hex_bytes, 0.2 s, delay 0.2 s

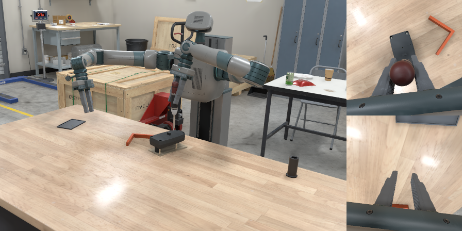R -439 615 1925, 23 94 -24, 44 12 89, 31. L 17 484 1708, -26 95 -18, -56 0 83, 33. Camera 730, 1 31 95, 100 -3 0

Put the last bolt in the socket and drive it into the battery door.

9B27597F683093FB0DBB0800800800800800800E15
